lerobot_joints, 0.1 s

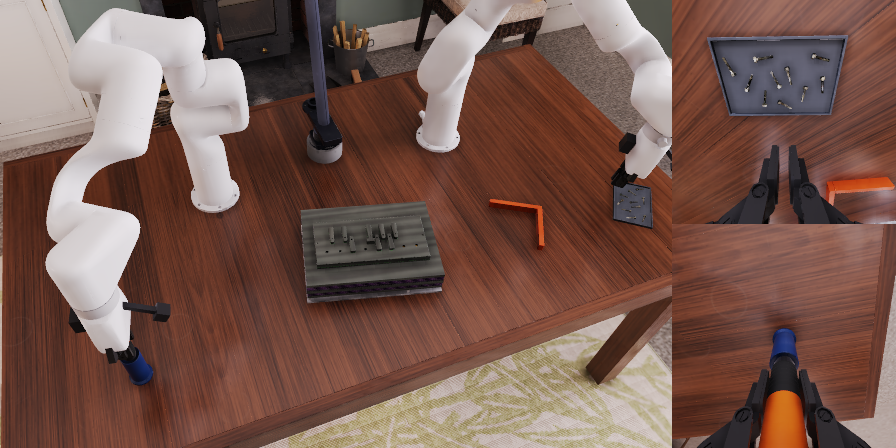R joints -8 15 -24 114 7 53 -115, 505 -586 903, -1 0 -100, 99 -17 -1, 30. L joints -33 21 -8 113 5 56 7, 437 645 850, -10 -12 -99, 77 -63 0, 10. Camera 1114 -387 1861, -60 23 -77, 35 94 1
{"right_j1.pos": -7.6, "right_j2.pos": 15.0, "right_j3.pos": -23.7, "right_j4.pos": 114.1, "right_j5.pos": 7.1, "right_j6.pos": 52.6, "right_j7.pos": -115.0, "right_grip.pos": 34, "left_j1.pos": -32.9, "left_j2.pos": 20.7, "left_j3.pos": -8.2, "left_j4.pos": 112.7, "left_j5.pos": 5.3, "left_j6.pos": 55.7, "left_j7.pos": 6.5, "left_grip.pos": 11}

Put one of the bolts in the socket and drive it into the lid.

{"right_j1.pos": -7.6, "right_j2.pos": 14.9, "right_j3.pos": -23.7, "right_j4.pos": 114.1, "right_j5.pos": 7.1, "right_j6.pos": 52.6, "right_j7.pos": -115.0, "right_grip.pos": 0, "left_j1.pos": -34.6, "left_j2.pos": 24.6, "left_j3.pos": -5.4, "left_j4.pos": 109.4, "left_j5.pos": 4.1, "left_j6.pos": 55.0, "left_j7.pos": 4.8, "left_grip.pos": 11}
